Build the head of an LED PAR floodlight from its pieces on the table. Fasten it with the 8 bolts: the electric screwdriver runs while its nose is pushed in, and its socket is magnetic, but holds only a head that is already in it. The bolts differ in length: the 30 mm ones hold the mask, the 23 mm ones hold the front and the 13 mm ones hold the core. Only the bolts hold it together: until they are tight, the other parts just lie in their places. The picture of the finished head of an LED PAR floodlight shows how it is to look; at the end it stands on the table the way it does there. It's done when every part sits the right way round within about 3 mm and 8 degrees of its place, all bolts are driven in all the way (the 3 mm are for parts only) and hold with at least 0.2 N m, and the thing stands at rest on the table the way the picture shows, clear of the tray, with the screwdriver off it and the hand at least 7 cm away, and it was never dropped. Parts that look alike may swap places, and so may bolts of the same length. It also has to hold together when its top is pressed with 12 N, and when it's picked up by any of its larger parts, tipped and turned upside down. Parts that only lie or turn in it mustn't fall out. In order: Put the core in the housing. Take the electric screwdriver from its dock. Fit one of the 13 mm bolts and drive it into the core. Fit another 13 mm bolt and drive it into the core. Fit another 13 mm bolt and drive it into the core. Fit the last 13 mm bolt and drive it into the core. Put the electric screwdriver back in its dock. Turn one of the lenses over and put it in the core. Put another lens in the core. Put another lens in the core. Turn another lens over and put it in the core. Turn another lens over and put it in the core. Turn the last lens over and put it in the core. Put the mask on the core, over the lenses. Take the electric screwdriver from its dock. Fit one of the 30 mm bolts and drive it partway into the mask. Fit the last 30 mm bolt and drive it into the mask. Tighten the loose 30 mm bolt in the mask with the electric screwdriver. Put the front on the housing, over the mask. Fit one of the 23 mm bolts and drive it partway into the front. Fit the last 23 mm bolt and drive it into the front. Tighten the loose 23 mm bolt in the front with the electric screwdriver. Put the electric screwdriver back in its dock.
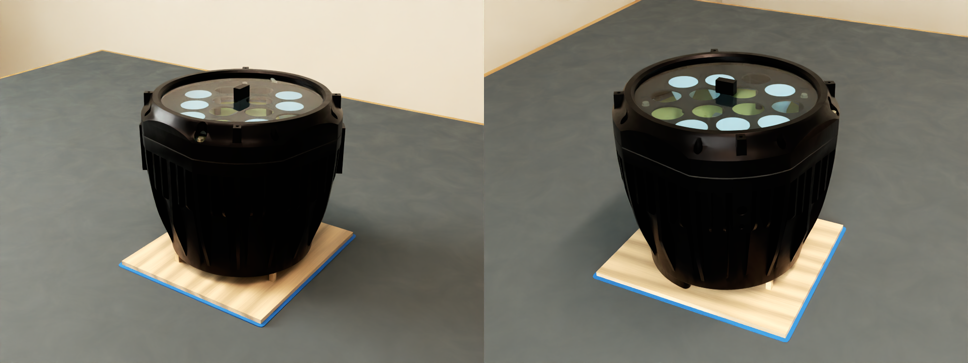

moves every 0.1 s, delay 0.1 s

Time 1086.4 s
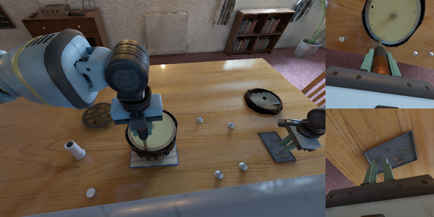C549 R631644319500600499513501599016e644551253 L485590304500600501599500512030e409540294

R500502501 L500505500
R500505501 L500504500
R500509501 L500501501
R500512500 L500497501
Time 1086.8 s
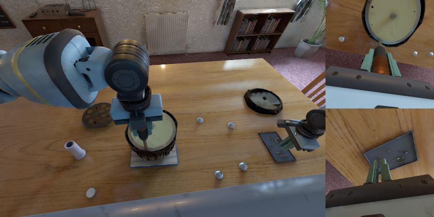C549 R631645319500600499512501599008e644551254 L485590304500600501599500512030e409540294

R499515500 L500491501
R499518500500499500500 L500483501
R499518500 L500476500
R499515499 L500479500
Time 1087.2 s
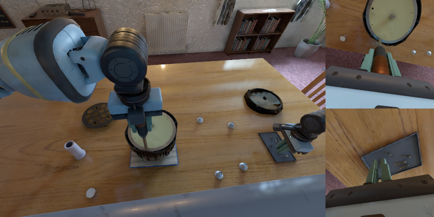C549 R631652319500600499512501599008e643553256 L485584304500600501599499512030e409537293

R499511499 L500483500
R501507500 L500487500
R501505499 L500491499
R501503499
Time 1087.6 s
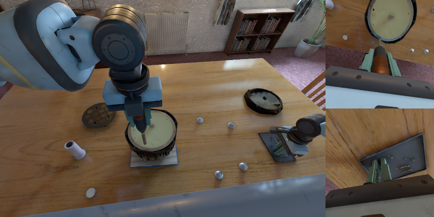C549 R631656319500600499512501599008e642554259 L485577304500600501599500512030e409534293

R500503499
hold
R500503499500500500492
hold
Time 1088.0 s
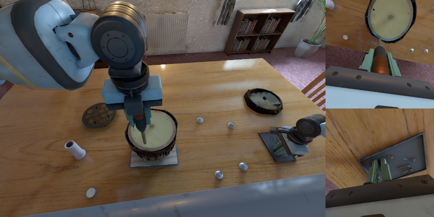C549 R631656319500600500512500599007e642555259 L485577304500600501599500512030e409533293

hold
hold
hold
hold
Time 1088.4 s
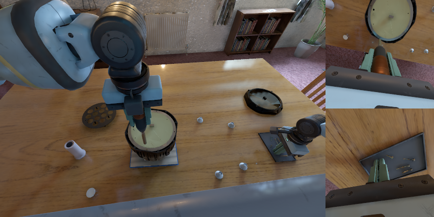C549 R631656319500600500512500599002e642554259 L485577304500600501599500512030e410533293

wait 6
R501502499 L502499501500500499500
R501499499 L505498504500500496500
R499494499499501500500 L510496508501500492500
R494488500498505500500 L516494514502500486500
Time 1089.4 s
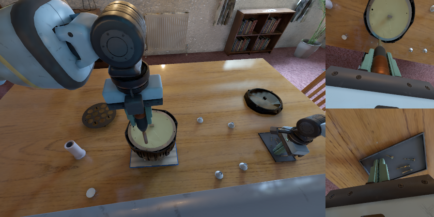C549 R631656318500600499512501599002e642554258 L486577305503600501599497512030e409534293

R488484500496510500500 L522493519502500481500
R481481500493515500500 L527492523502500477500
R474479500490520500500 L529490524503500475500e493519498
R468479499488526500500 L525490521503500478500
